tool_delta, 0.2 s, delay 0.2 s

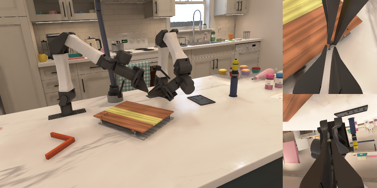R 5 296 986, 87 49 6, -7 0 100, 6. L 24 312 988, -83 56 -5, -6 0 100, 11. Camera 412, -2 30 95, 100 7 0

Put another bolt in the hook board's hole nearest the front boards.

R506491479499502498498 L498502482500498505499
